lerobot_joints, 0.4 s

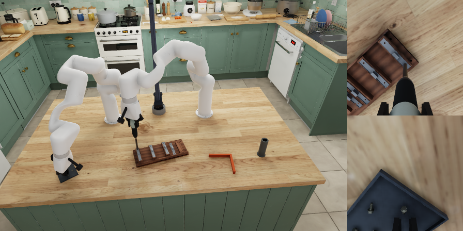R joints 2 29 -20 114 -5 39 -83, 559 -516 41, -7 -21 -98, 95 -32 0, 8. L joints 57 23 -7 86 3 72 21, 427 -130 238, 1 0 -100, -49 -87 0, 34. Camera 1444 44 1028, -80 4 -60, 7 100 -3
{"right_j1.pos": 1.8, "right_j2.pos": 28.9, "right_j3.pos": -19.6, "right_j4.pos": 114.0, "right_j5.pos": -5.5, "right_j6.pos": 39.3, "right_j7.pos": -82.9, "right_grip.pos": 9, "left_j1.pos": 57.3, "left_j2.pos": 22.9, "left_j3.pos": -7.4, "left_j4.pos": 85.5, "left_j5.pos": 3.0, "left_j6.pos": 71.6, "left_j7.pos": 20.5, "left_grip.pos": 38}

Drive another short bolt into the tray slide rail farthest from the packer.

{"right_j1.pos": 1.7, "right_j2.pos": 29.3, "right_j3.pos": -19.5, "right_j4.pos": 114.2, "right_j5.pos": -5.5, "right_j6.pos": 38.7, "right_j7.pos": -82.8, "right_grip.pos": 10, "left_j1.pos": 57.4, "left_j2.pos": 22.9, "left_j3.pos": -7.4, "left_j4.pos": 85.7, "left_j5.pos": 2.9, "left_j6.pos": 71.5, "left_j7.pos": 20.6, "left_grip.pos": 0}
